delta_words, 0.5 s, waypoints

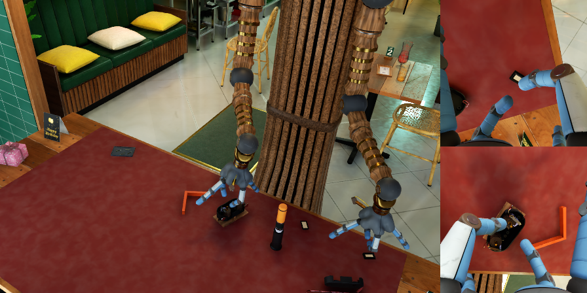R 80 1137 1213, -20 98 -2, -50 -8 86, 43, tips 0 -31 179, 146 0 158, 0 32 178, -144 0 160. L 625 1192 1042, 0 100 0, 16 0 99, 22, tips 0 26 164, 140 0 163, 0 -16 154, -141 0 162. Base. Camera 1267, 2 58 81, 100 -4 0

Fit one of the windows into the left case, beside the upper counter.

R open 1t500500500i499500501m500501500r497500497 L right 22 down 32 near 6 ccw 11 open 19t500504499i506500495m500486508r495500496 B500500500
